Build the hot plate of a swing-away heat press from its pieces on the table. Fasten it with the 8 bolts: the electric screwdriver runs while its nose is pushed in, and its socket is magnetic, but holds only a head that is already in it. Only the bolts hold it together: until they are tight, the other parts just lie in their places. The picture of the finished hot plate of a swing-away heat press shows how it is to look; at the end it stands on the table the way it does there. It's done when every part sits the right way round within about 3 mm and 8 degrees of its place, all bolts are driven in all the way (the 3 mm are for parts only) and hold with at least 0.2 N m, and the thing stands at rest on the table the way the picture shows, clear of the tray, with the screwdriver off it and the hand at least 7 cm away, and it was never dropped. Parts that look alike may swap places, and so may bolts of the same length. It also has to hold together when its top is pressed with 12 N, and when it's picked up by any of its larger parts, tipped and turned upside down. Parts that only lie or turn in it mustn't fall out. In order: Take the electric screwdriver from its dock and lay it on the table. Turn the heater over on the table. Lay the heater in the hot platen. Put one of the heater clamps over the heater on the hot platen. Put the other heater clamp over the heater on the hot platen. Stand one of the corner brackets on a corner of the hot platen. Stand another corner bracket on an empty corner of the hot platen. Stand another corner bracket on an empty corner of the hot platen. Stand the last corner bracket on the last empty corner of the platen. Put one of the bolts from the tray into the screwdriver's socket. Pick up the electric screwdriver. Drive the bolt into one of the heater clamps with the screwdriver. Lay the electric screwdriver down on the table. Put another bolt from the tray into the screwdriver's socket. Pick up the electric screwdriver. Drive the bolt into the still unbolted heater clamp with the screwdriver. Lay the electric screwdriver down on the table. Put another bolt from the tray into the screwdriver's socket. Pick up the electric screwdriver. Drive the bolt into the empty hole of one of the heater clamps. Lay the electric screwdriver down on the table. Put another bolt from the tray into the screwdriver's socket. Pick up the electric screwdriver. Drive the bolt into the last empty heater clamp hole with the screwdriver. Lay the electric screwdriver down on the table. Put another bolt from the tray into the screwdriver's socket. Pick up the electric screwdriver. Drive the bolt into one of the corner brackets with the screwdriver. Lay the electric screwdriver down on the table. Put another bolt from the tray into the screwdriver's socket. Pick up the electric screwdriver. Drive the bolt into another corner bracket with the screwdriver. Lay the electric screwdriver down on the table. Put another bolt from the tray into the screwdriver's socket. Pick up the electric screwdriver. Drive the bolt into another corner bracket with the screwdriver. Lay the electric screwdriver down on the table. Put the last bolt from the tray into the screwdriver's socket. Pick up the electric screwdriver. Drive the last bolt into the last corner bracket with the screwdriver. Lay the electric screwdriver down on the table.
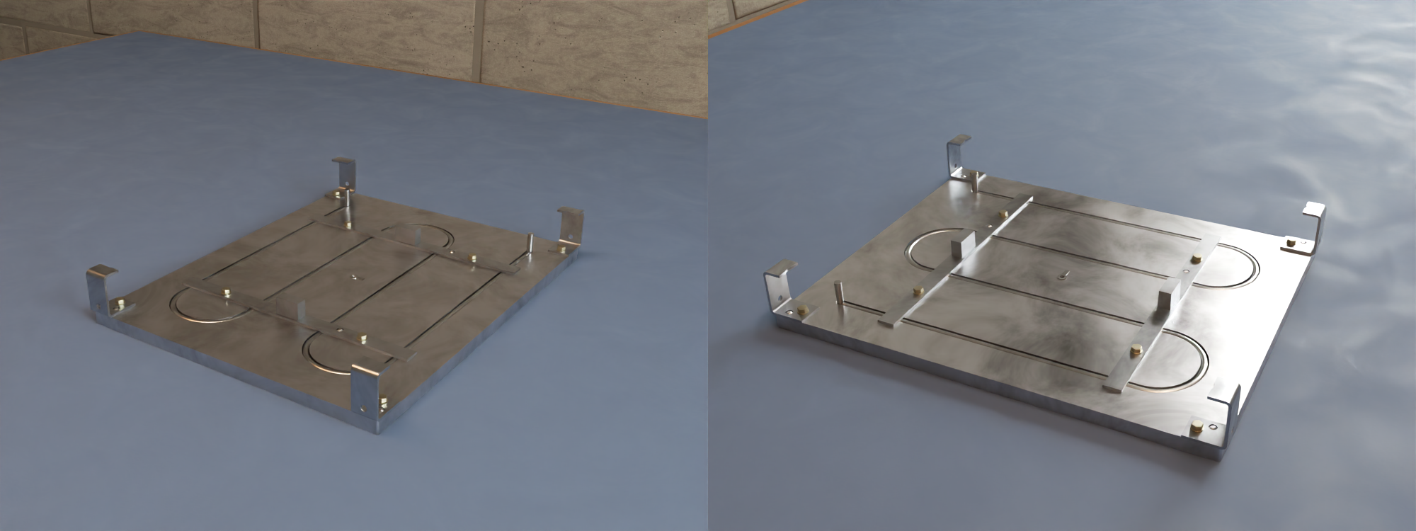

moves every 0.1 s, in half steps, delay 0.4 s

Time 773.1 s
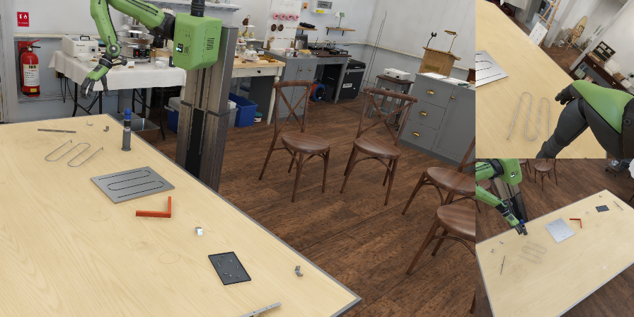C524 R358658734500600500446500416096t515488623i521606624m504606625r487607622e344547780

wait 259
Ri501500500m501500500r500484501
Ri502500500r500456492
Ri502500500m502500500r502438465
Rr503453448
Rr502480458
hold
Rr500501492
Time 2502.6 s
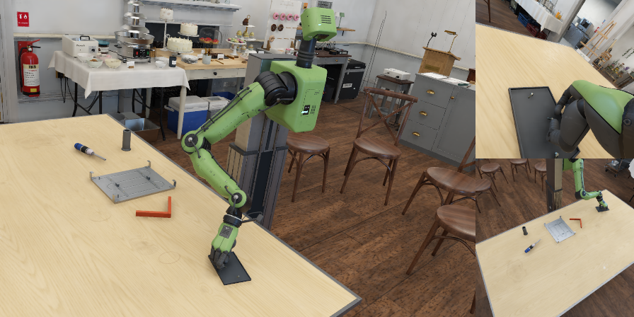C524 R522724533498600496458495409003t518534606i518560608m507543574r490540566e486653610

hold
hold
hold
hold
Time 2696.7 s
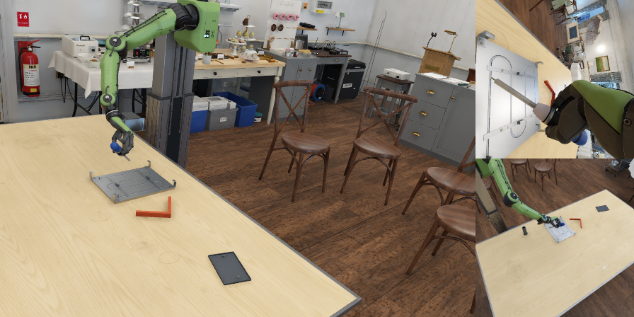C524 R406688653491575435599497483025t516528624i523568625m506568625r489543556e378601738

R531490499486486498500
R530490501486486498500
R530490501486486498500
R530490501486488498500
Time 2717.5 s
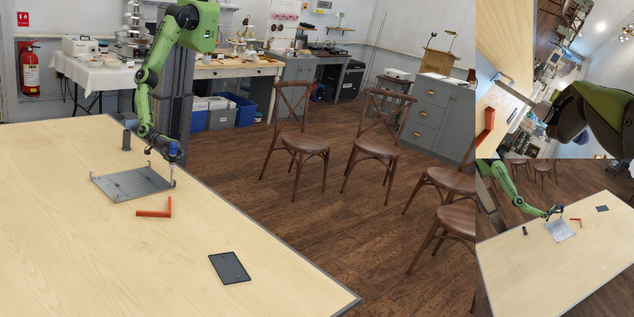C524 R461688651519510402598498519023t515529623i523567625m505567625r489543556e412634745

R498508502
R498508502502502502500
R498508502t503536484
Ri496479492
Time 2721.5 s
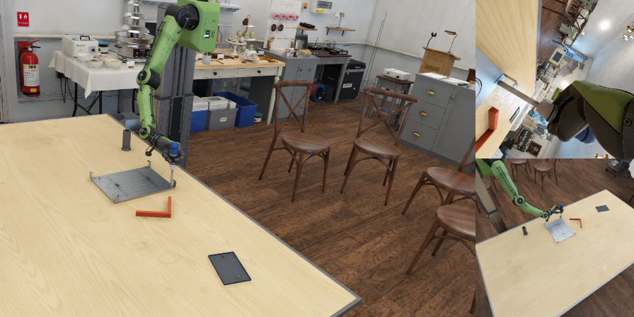C524 R461691651516509402599499516011t515535623i523562624m507560624r489544556e415634745

hold
hold
hold
hold
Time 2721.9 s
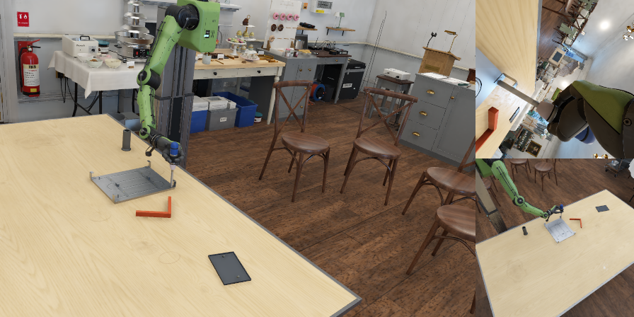C524 R461690651516509402599499516011t515535623i523561624m507559624r489544555e415635745

hold
hold
hold
hold
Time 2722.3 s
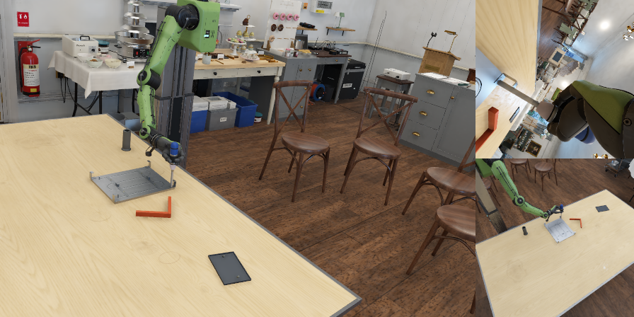C524 R461690651516509402599499516011t515535623i523561624m507559624r489544555e415635745

hold
hold
hold
hold
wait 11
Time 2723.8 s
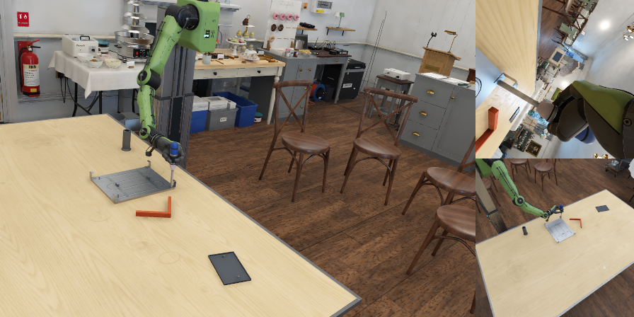C524 R461690651516509402599499516011t515535623i523561624m507559624r489544555e415635745

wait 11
R497508506
hold
R499508504i497483493
R497510504
R497510504504502501500
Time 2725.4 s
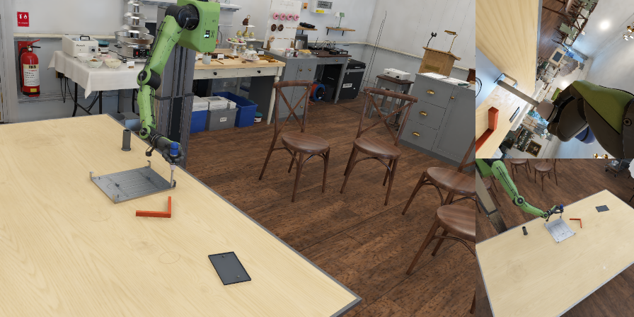C524 R461690651516509402599499516011t515535623i523561624m507559624r489544555e415635745

hold
hold
hold
hold
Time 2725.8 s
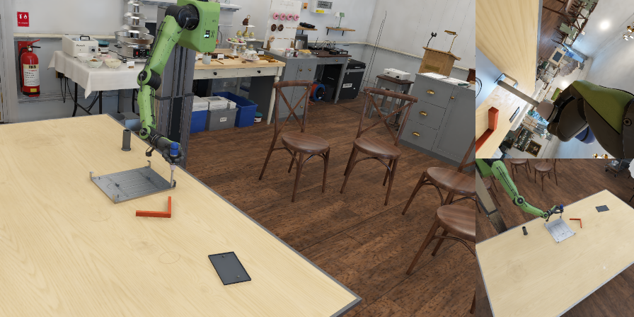C524 R462691651516509402599499516011t515534623i522561624m507559624r490544555e416635745

hold
hold
hold
hold
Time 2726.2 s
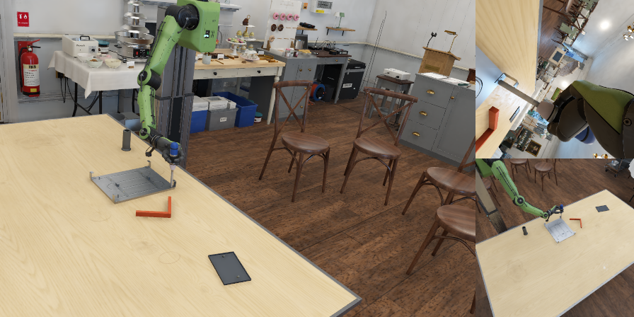C524 R461691651516509402599499516011t515534623i522561624m507559624r490544555e416635745

hold
hold
Ri499483494
hold
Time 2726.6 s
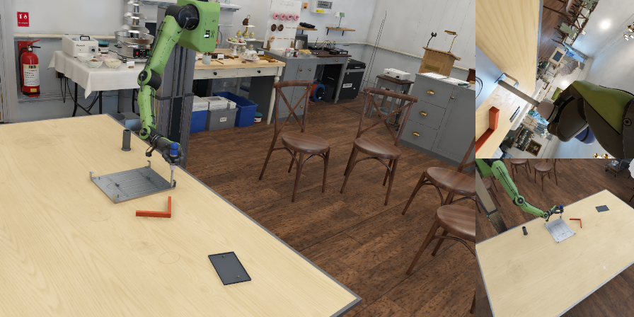C524 R461691651516509402599499516011t515534623i522561624m507559624r490544555e416635744

hold
hold
hold
hold
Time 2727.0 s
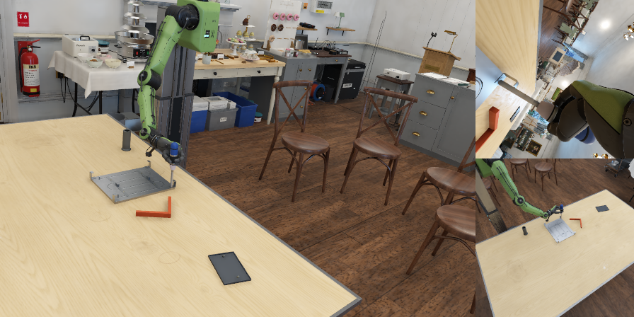C524 R461691650516509402599499516011t515535623i523561625m507559624r489544555e416635744

hold
hold
hold
hold
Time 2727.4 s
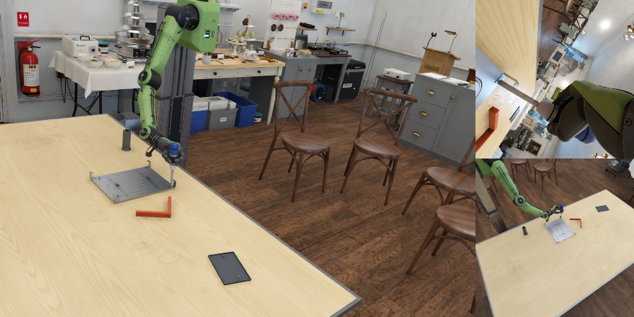C524 R462691650516509402599499516011t515534623i524561625m507559624r489544555e416635744

Ri497483493
hold
hold
hold
Rt505533484
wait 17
Rt506533484
hold
hold
hold
hold
Rt505531485m498489494
R498504502t505529487i497484494m498490495
R499500494t505528487i497485494m499491495
R500496488504502501500t504527488
R503496484502504500500t504526489i499486495
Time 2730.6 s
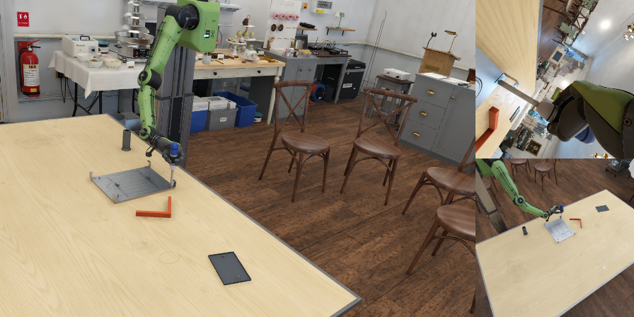C524 R462691650516509402599499516011t515535623i524561625m507559624r489544555e416635744

R503496482502504500500t504525489m500492496
R503494482500504500500t503524490
R502492486
R504488490t502522491
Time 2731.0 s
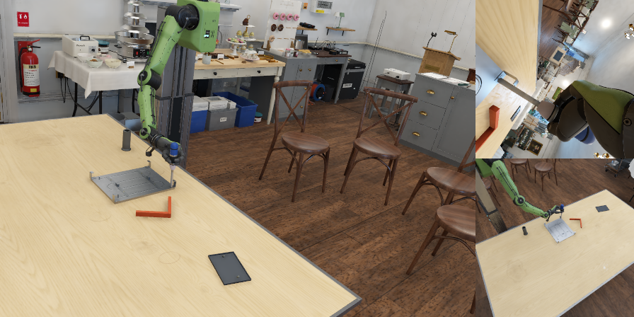C524 R461690649515510402599500515010t515535623i522561624m506559624r489544556e416634744

R503482494t501521491
R501478496500498498500
R493484503502496500500
R493482505500494500500
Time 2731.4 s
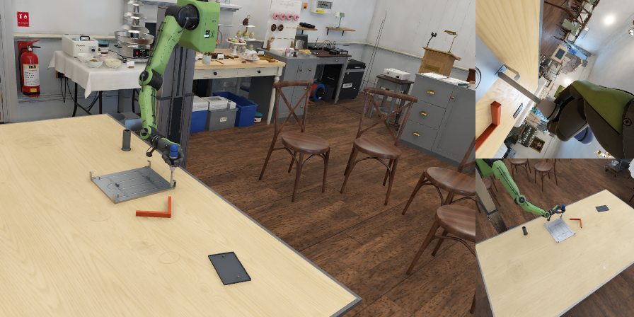C524 R461690646512510401599500512008t517537622i524561624m507559623r489544556e418634742

R492484511500494498500
R495486517500492498500t500520491
R496490522500492500500
R497492520500494500500t500520492
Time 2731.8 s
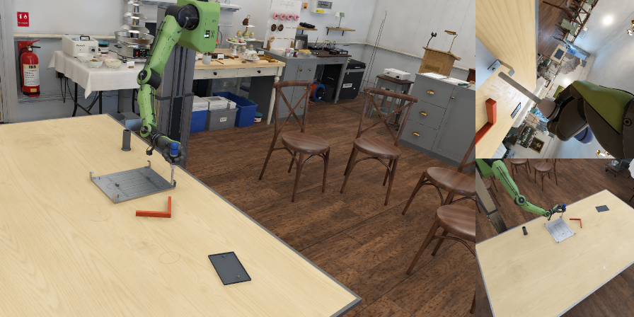C524 R462687645513510401599500513008t517537622i524561624m507559623r489544556e415633742

hold
Rt500520492
hold
hold
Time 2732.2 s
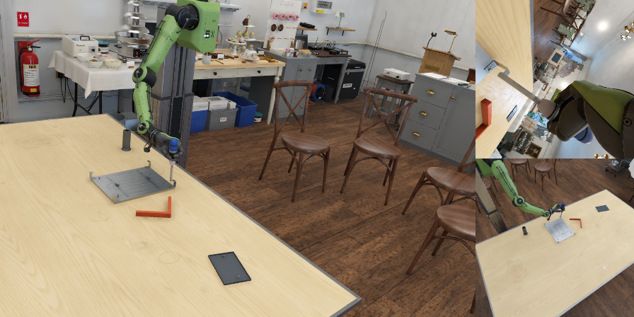C524 R461684648519510402598499519008t517537622i524560624m507559623r489544556e410632744

R500498502t499520492
hold
hold
hold
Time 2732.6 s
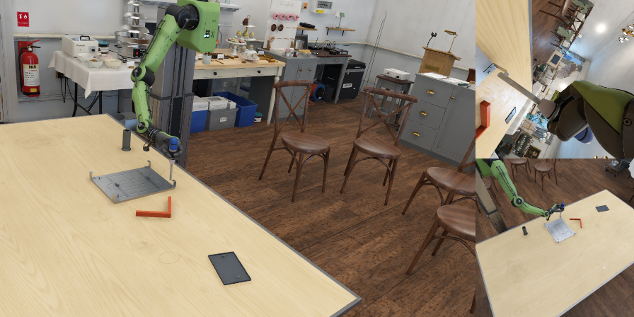C524 R460684649520511403598499520008t517537622i524560624m507559623r489544556e408632744

R500498502500500500500
hold
hold
hold
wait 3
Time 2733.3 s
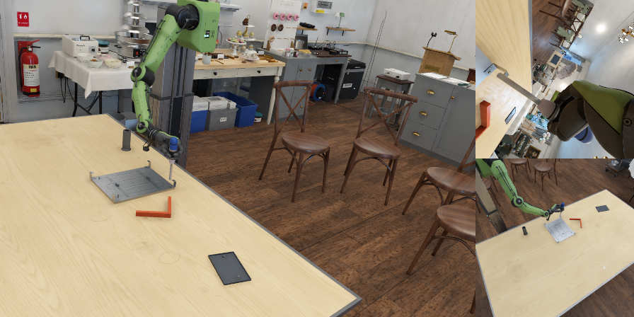C524 R460684649520511403598499520008t516537622i524560624m507559623r489544556e408632744

hold
Rt499520492
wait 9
Rt499520492
hold
hold
hold
hold
hold
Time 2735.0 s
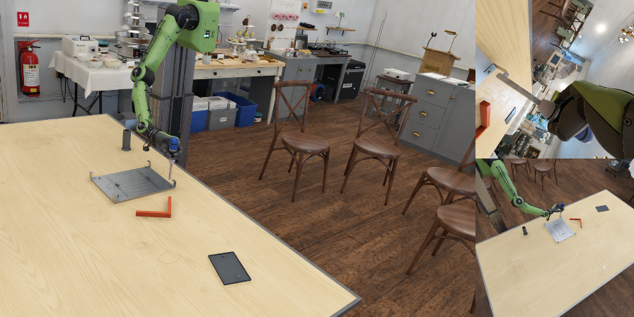C524 R460684649520511403598499520008t515536622i524560624m507559623r489544556e408632744

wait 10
Rt499520492
hold
hold
hold
hold
R502488500500498500500
R504466499500494500500
R493456495508494501500
R463466490522498504500
R439480488532506505500
R433492487534510506500
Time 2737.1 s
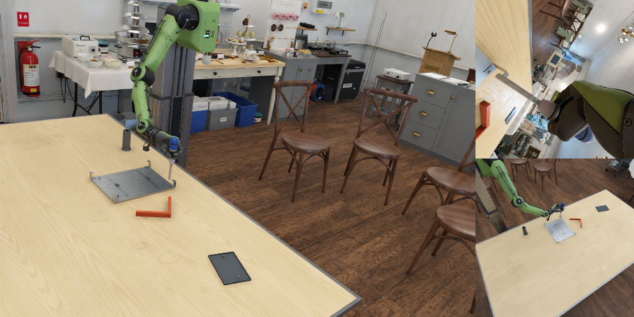C524 R460683649521510403598499521008t515536622i524560624m507559623r489544556e408631744

R439498490534514506500
R442504494534518504500
R445506499532520503500
R445510503532522503500
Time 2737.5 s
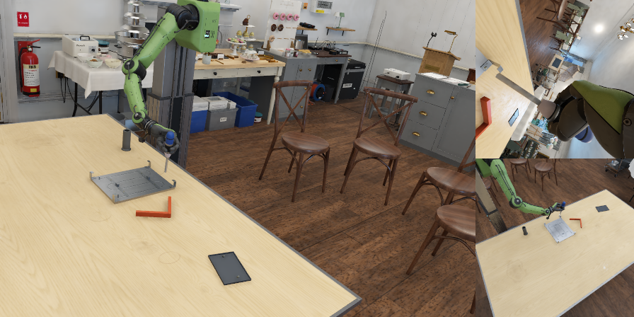C524 R454677647521524405598498521008t515536622i524559624m507559623r489544556e396624742

R446512505530524501500
R448514507529526499500
R454514510527528498500
R455514513525528498500
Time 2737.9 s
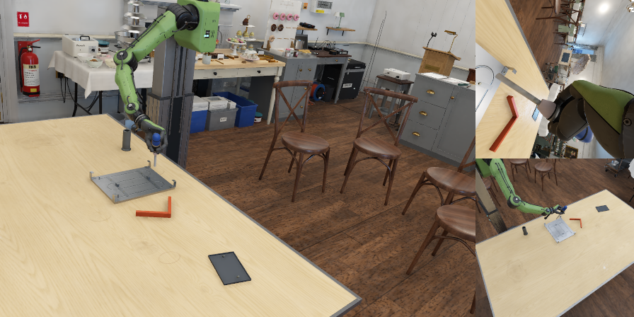C524 R441679646509546412600497509008t515536622i524559624m507559623r489544556e388615739

R455516515525530496500
R455516517523532496500
R457516517521532496500
R458514517519532493500
